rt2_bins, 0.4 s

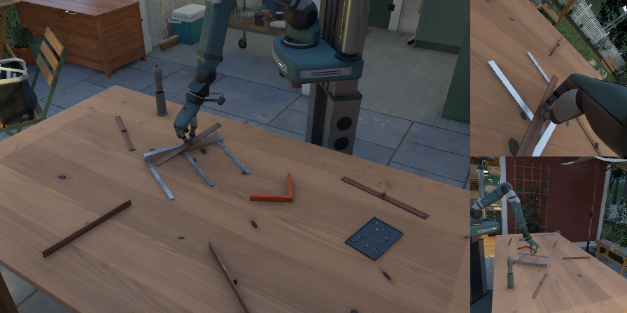R 506 222 88, -7 -12 -99, 85 51 -12, 0, tips 16 38 124, 16 53 125, 7 45 63. Base. Camera 557 1526 880, -13 -82 -55, -99 17 -1

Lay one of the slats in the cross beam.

0 127 126 114 159 125 85 255 128 128 128 128 128 128 128 128 128 128 128 128
